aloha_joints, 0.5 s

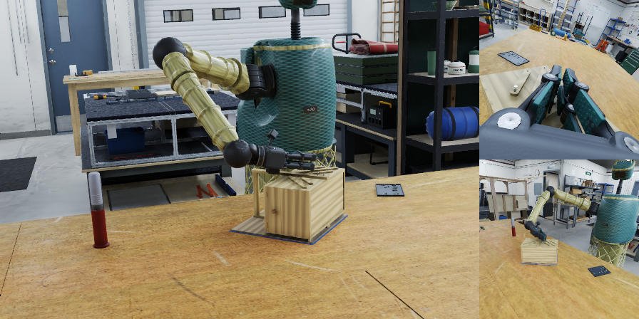R joints 119 48 26 92 32 -61 51, 773 -239 203, 5 98 -20, 100 -4 1, 6. Torso joints 604. Base. Camera 2424 -895 626, -94 25 -22, 26 96 -5
[2.086, 0.832, 0.458, 1.610, 0.565, -1.071, 0.886, 0.05, 0.604, 0.000, 0.000, 0.000]

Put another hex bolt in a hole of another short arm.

[2.082, 0.835, 0.458, 1.612, 0.565, -1.070, 0.881, 0.00, 0.604, 0.000, 0.000, 0.000]
